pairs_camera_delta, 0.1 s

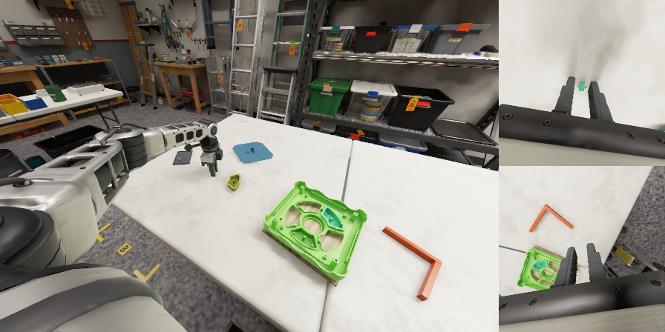R 434 109 170, 0 79 62, 0 62 -79, 17. L -156 25 738, -1 78 63, 13 -62 77, 22. Base. Head 30 38. Camera 486, 0 -79 -61

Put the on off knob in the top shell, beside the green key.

R: position x=+0 y=+0 z=+0 | L: position x=+0 y=+0 z=+0 rotation rx=+0.0 ry=+0.3 rz=-0.4 grip=-4 | base forward=+0 left=+0 turn_left=+0.0 | head pan=-0.1 tilt=+0.0
